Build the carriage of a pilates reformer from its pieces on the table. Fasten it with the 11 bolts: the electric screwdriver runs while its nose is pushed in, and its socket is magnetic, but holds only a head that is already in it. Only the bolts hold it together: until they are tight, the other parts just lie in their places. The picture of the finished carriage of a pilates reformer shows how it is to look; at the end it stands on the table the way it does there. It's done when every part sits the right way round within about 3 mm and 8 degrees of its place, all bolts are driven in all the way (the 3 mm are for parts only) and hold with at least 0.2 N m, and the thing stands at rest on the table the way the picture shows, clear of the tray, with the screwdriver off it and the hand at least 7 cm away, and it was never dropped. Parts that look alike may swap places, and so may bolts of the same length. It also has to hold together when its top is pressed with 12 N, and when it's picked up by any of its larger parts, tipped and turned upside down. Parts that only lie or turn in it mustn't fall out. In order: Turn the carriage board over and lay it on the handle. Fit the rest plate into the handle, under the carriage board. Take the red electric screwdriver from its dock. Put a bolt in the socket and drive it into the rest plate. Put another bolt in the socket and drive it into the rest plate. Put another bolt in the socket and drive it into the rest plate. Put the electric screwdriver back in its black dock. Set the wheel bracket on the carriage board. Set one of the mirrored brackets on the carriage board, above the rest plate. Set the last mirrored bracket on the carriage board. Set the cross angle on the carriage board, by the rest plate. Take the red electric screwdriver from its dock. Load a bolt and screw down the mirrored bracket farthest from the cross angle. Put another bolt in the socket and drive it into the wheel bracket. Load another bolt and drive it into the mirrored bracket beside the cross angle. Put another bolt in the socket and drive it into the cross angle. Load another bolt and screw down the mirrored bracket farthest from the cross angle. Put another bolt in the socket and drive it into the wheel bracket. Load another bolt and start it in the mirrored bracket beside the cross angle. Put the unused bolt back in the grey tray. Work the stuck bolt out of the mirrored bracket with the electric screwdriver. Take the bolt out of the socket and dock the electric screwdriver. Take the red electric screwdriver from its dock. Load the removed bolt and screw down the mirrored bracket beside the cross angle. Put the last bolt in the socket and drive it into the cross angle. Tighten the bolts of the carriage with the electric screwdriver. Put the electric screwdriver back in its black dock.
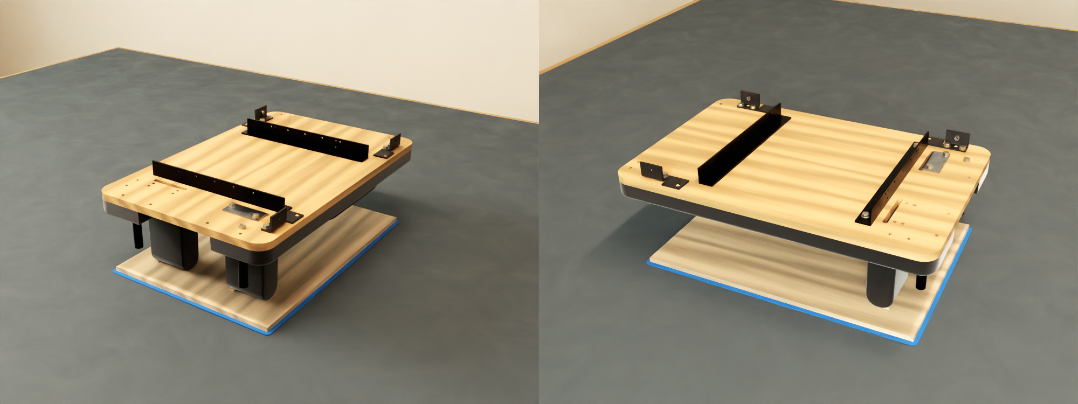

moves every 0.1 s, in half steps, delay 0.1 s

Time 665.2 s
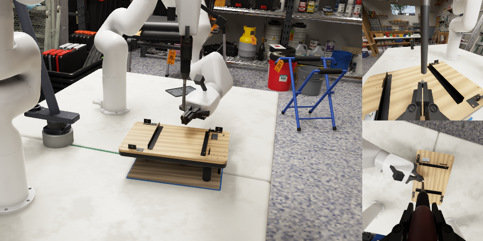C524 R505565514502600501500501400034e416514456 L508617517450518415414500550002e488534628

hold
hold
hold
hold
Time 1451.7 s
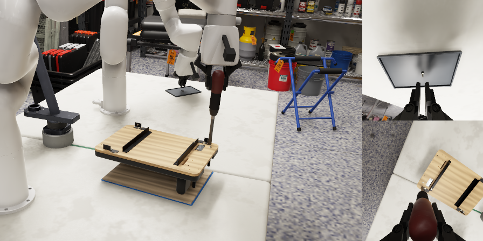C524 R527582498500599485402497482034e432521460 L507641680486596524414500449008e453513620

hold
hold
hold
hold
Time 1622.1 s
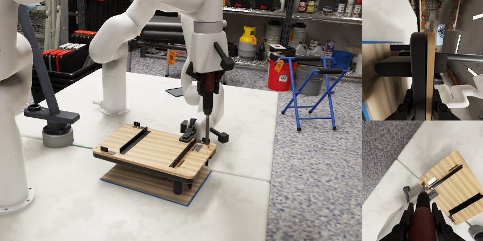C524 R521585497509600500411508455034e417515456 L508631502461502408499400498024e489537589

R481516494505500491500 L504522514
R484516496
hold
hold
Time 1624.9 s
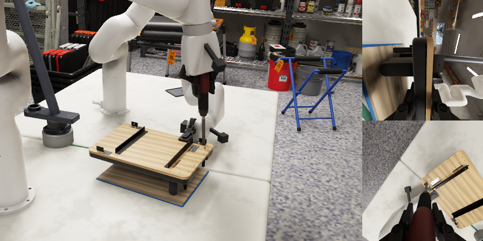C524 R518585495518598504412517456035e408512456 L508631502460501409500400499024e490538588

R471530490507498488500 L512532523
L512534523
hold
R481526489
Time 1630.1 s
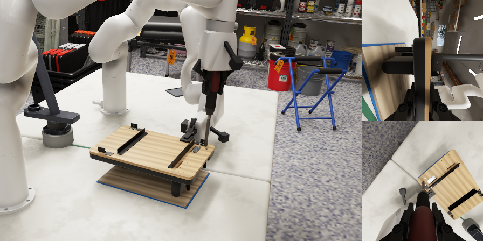C524 R525586498497600493411494455033e430520458 L509631502462503407499400497023e489537588

hold
hold
hold
hold
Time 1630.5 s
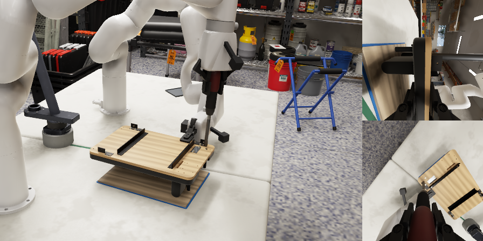C524 R525585498497600493411494455034e430520459 L509631502462503407499400497023e489537588

R505502507
hold
hold
hold
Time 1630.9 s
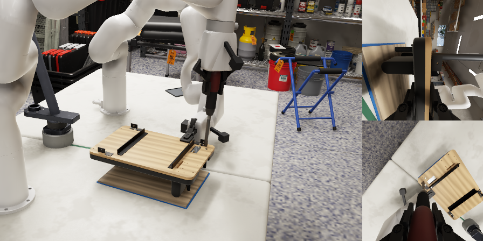C524 R525586498496600493411493455033e430520458 L509631502462503407499400497023e489537588

hold
R504502509
hold
hold
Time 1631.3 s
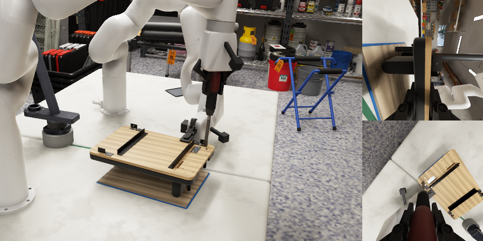C524 R525585499496600493411493455033e430520459 L509632502462503408499400497023e489536588

hold
hold
hold
hold
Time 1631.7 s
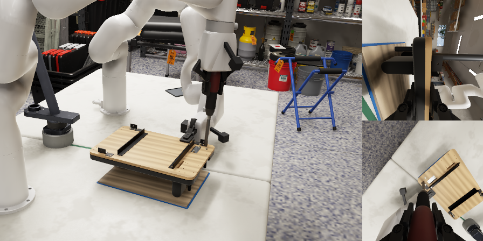C524 R525585499496600493411494455033e430520458 L509632502462503408499400497023e489537588

hold
hold
hold
R506504506
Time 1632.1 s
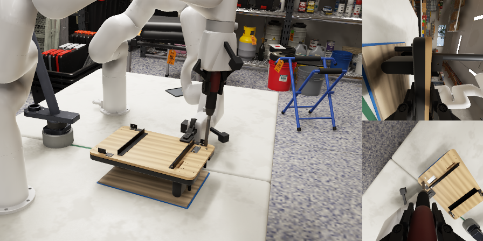C524 R525585499496600493411494455033e430520459 L509632502462504408499400496023e489536588

R504502505
hold
R505500507
hold
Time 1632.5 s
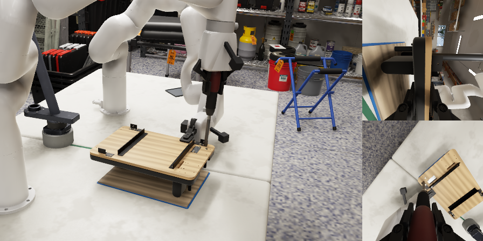C524 R525586499497600493411494455033e430520458 L509632502462504408499400496023e489536588

hold
hold
hold
hold
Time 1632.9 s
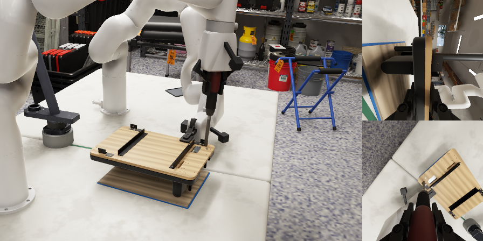C524 R525585499497600493411494455034e430520459 L509632502462503408499400497023e489537588

hold
hold
hold
hold
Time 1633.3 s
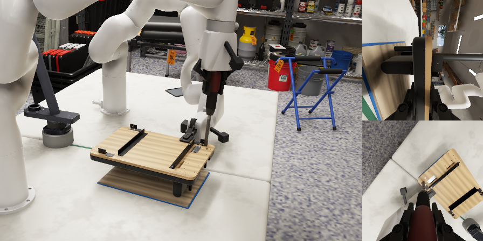C524 R525585499496600493411493455033e431521459 L509632502462503408499400497023e489537588

hold
R504502505
R504502505
hold
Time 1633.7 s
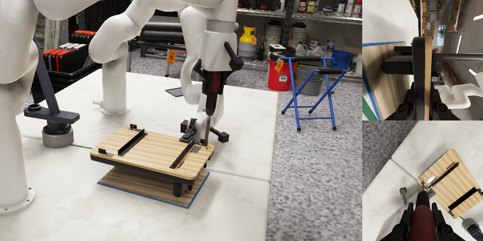C524 R525585499496600493411493455033e431521459 L509632502462503408499400497023e489537588

hold
hold
hold
hold
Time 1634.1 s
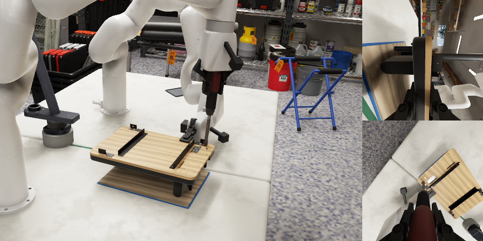C524 R525585499496600494411494455033e430520458 L509632502462503408499400497023e489537588

hold
hold
hold
hold
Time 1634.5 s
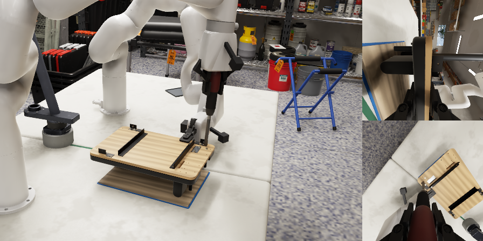C524 R525585499497600493411494455034e430520459 L509632502462503408499400497023e489537588

hold
hold
hold
hold
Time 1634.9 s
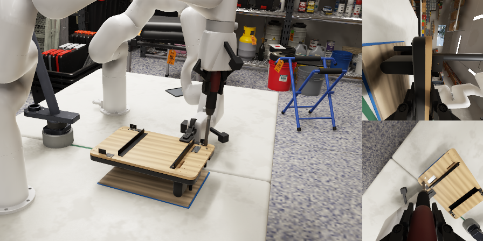C524 R525585499496600493411494455033e430520459 L509632502462503408499400497023e489537588

hold
hold
hold
hold
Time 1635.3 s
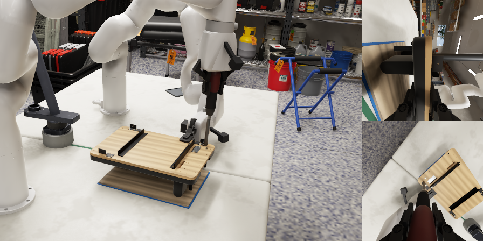C524 R525585499497600493411494455033e430520459 L509631502462503408499400497023e489537588

hold
hold
hold
hold
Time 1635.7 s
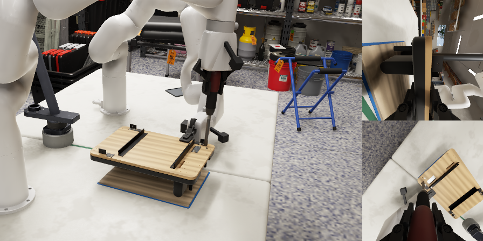C524 R525585499497600493411494455033e431520459 L509632502462503408499400497023e489537588

R503500502
R502502501
R499502497
R498498496505500496500
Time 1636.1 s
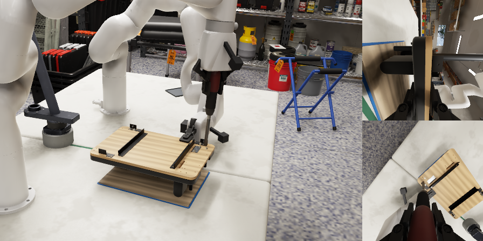C524 R524585499497600494411494455033e430520458 L509632502462503408499400497023e489537588

R495500493506500494500
R495498493
R495500493505496496500
R497498494504486498500
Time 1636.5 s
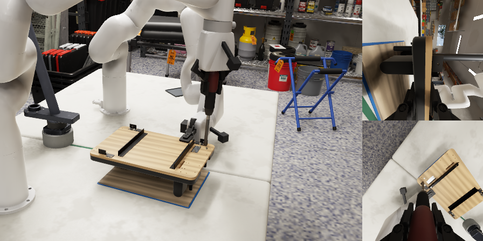C524 R523585497499600496411497454033e426518457 L509632502462503408499400497023e489537588

R497498494503474499500 L499502497504500498515
R498500496502460501500 L499504497504500498511
R500500496503452502500
R500500496502448504500
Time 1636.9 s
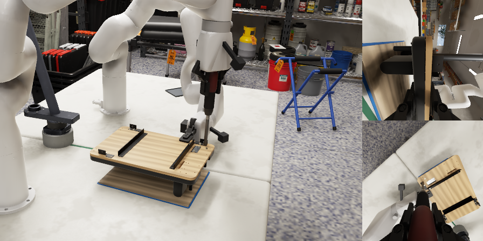C524 R523585497499600497426497432033e426518457 L508632502461504408499400496030e489537588

R499502497502444504500
R498500499502444504500 L502498501
R500500500502444504500 L498498496
R500500500502446504500 L495498493
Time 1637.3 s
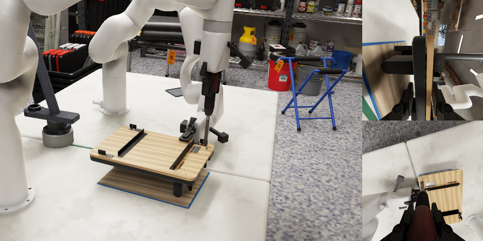C524 R523585496498600496459496409033e427518456 L508632502462505408498400496034e488536588

R500500500501452503500 L493498492
R498500499501462503500 L495498493
R500502500501474503500 L494498490
R500500500 L493498492
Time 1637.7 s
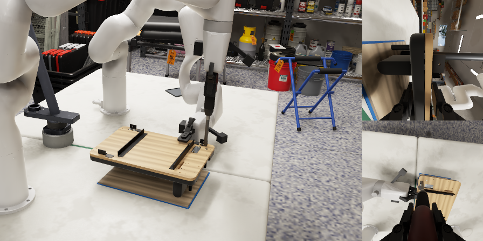C524 R523585496497600495486494401033e428519456 L507632500462505408498400495034e488536587

L496498495
hold
L498500499500500500466
hold
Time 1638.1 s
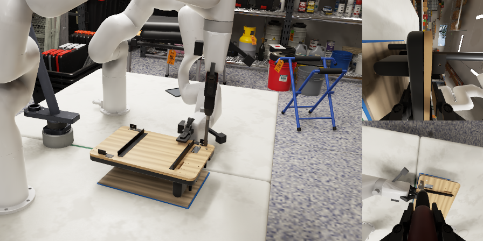C524 R523585496496600495488494401033e428519456 L506631499462505408498400495034e487536587

hold
hold
hold
L501496498500500500500
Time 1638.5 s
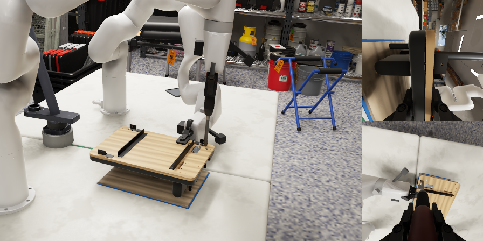C524 R523585496496600495487495401033e428519456 L506632499462505408499400496025e487536587

hold
hold
hold
R501504498
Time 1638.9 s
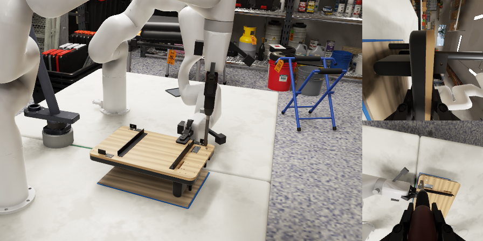C524 R523585496496600495487495401033e428519456 L506631499462503408499400497023e488536587

R501502498
hold
R500504500
R500502500
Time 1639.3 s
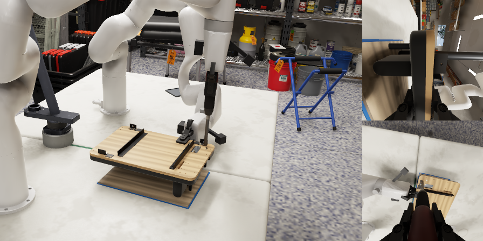C524 R523585496496600495487494401033e428519456 L506631499462503408499400497023e488536587

hold
hold
hold
hold
